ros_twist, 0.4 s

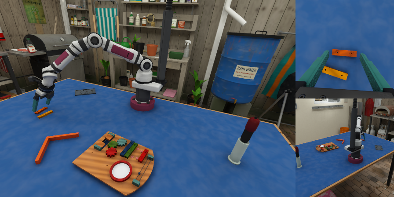R 341 -504 39, 7 -49 -87, -99 -14 0, 78. Camera 786 292 485, -85 -28 -46, -34 94 7

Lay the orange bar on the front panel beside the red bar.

twist: {linear: {x: 0.000, y: 0.000, z: -0.003}, angular: {x: 0.00, y: 0.00, z: 0.00}}
gripper: {position: 0.078}
